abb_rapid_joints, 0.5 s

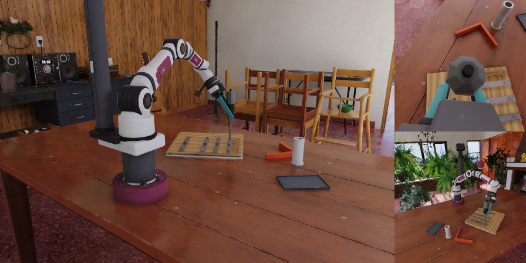R joints -17 58 55 -60 83 78, 562 32 144, 20 -53 -83, -94 -34 -1, 34. Camera -596 -710 457, 75 60 -28, 63 -78 -1
MoveAbsJ [-17.2,57.5,55.3,-60.4,82.5,77.7], vmax, fine, tool0;
g_MoveTo 33.9;

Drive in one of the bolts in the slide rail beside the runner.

MoveAbsJ [-17.2,58.1,54.5,-60.2,82.9,77.3], vmax, fine, tool0;
g_MoveTo 20.2;
